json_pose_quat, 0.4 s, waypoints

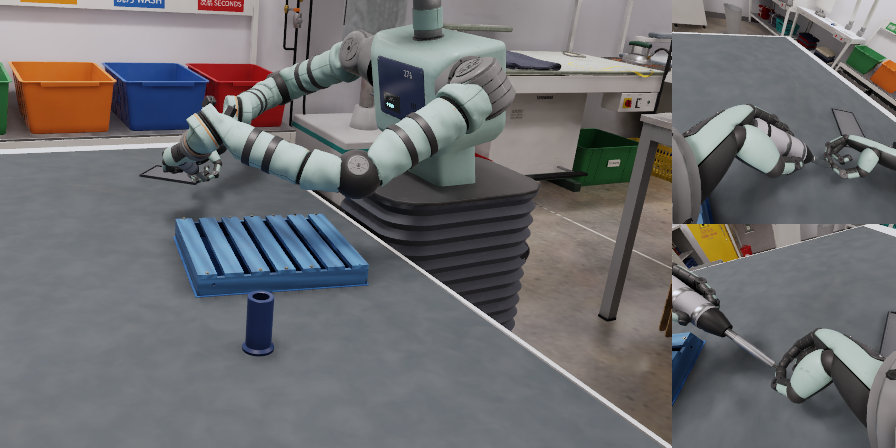R 499 -183 50, 10 77 -63, 85 -40 -35, 0, tips 15 34 91, 16 44 91, 5 37 57. L 570 -102 120, -52 -67 -53, -86 39 34, 26, tips 13 -18 104, 20 -56 105, 6 -57 105. Base. Camera 1022 1359 567, -46 -82 -35, -88 46 9
{"right": {"position": [0.499, -0.183, 0.050], "rotation": [0.352, -0.799, -0.419, -0.250], "gripper": 0.000, "thumb": [0.015, 0.034, 0.091], "index": [0.016, 0.044, 0.091], "middle": [0.005, 0.037, 0.057]}, "left": {"position": [0.570, -0.102, 0.120], "rotation": [0.470, 0.540, -0.688, 0.120], "gripper": 0.026, "thumb": [0.013, -0.018, 0.104], "index": [0.020, -0.056, 0.105], "middle": [0.006, -0.057, 0.105]}, "base": [0.000, 0.000, 0.000]}

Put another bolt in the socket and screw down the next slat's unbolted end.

{"right": {"position": [0.497, -0.184, 0.049], "thumb": [0.015, 0.036, 0.089], "index": [0.017, 0.042, 0.090], "middle": [0.005, 0.037, 0.058]}, "left": {"position": [0.570, -0.102, 0.121], "gripper": 0.011, "thumb": [0.015, -0.043, 0.096], "index": [0.018, -0.042, 0.101], "middle": [0.005, -0.044, 0.100]}}
